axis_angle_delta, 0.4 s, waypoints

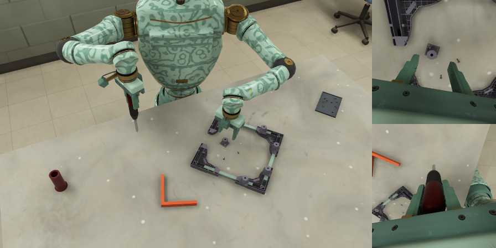R 521 -199 282, 0 0 -100, -80 -60 0, 32. L 516 167 75, -4 0 -100, 66 75 -2, 56. Base. Camera 1340 -66 1086, -66 5 -75, 7 100 0

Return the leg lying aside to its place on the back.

right position: 0.0 0.0 0.1; gripper: 0.0
left position: -0.4 -0.4 0.1; rotation: -0.11 -0.44 -0.89 4.1
